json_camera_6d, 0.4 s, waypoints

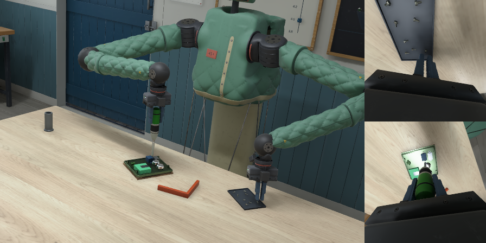R -115 -6 1924, -10 93 35, 86 -10 50, 36. L 303 295 1765, -8 98 16, 99 6 11, 8. Base. Camera 898, 9 -93 -35
{"right": {"position": [-0.115, -0.006, 1.924], "rotation": [-0.501, -0.349, 0.792, 0.860, -0.098, 0.501], "gripper": 0.036}, "left": {"position": [0.303, 0.295, 1.765], "rotation": [-0.104, -0.169, 0.980, 0.992, 0.058, 0.115], "gripper": 0.008}, "base": [0.000, 0.000, 0.000]}

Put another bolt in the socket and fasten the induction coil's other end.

{"right": {"position": [-0.115, -0.007, 1.923], "rotation": [-0.501, -0.347, 0.793, 0.860, -0.098, 0.501], "gripper": 0.027}, "left": {"position": [0.303, 0.303, 1.767], "rotation": [-0.105, -0.159, 0.982, 0.992, 0.058, 0.115], "gripper": 0.009}, "base": [0.000, 0.000, 0.001]}
